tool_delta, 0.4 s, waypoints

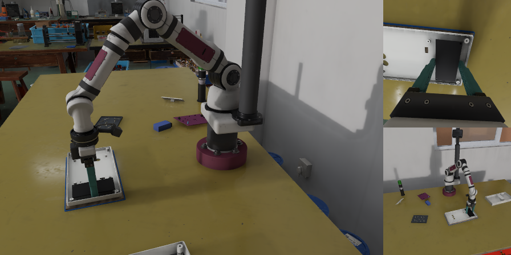R -272 515 757, 1 100 3, 32 3 -95, 58. Camera 1303, 0 41 91, 100 0 0

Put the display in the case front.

R500500504497497500490
